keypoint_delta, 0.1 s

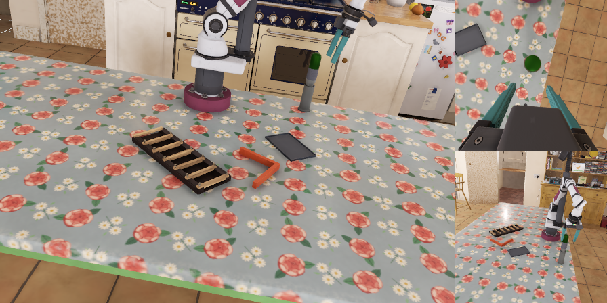R 422 428 1440, -21 98 0, 0 0 100, 65. Camera 644, 6 51 86, 99 -12 0

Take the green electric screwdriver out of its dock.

R490513500499500506499500494
